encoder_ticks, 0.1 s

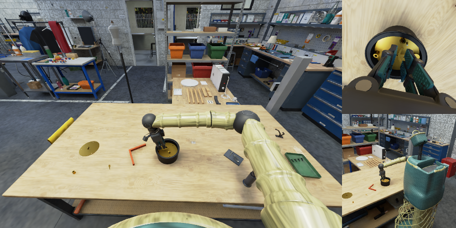R joints 83 17 83 102 78 96 -14, 655 80 120, 5 -24 -97, 98 18 0, 19. Torso joints 691. Base. Camera 137 2 792, 79 2 -61, 3 -100 0
2988,2239,2998,3205,2930,3146,1884,19,691,0,0,2048

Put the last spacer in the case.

2990,2240,2999,3204,2934,3147,1883,19,691,0,0,2048
